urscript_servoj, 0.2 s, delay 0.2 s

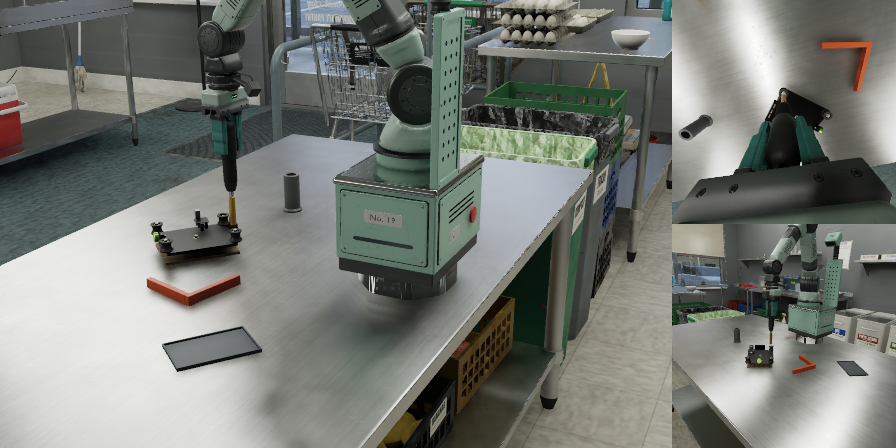R joints -27 24 -21 121 14 37 1, 394 36 242, 0 0 -100, 7 100 0, 34. Camera -629 1469 713, 44 -83 -35, -88 -47 -2
servoj([-0.4765, 0.4206, -0.3712, 2.1061, 0.2457, 0.6512, 0.0129])
rq_move(162)

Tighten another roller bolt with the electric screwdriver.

servoj([-0.4704, 0.4311, -0.3618, 2.1241, 0.2558, 0.6246, 0.0047])
rq_move(190)
